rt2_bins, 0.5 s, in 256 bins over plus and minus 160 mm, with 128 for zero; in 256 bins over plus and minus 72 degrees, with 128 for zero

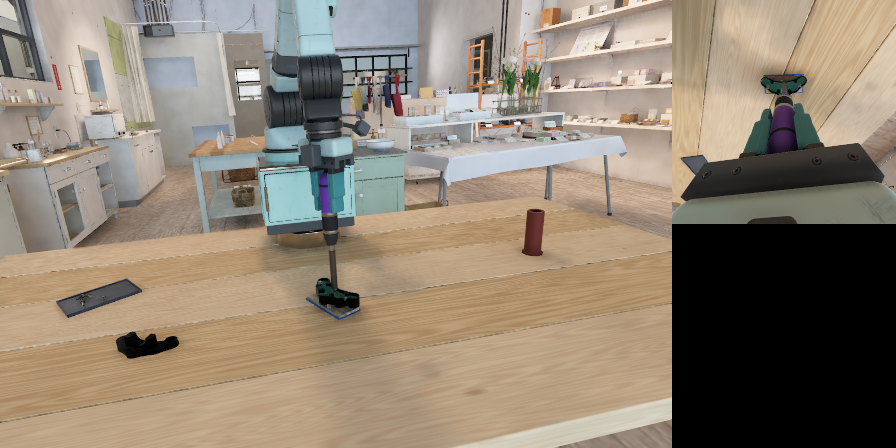R 426 -7 206, 0 1 -100, 82 57 1, 30. Camera 1149 -133 392, -94 18 -29, 20 98 -6

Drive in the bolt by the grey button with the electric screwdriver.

0 128 128 125 128 128 128 200
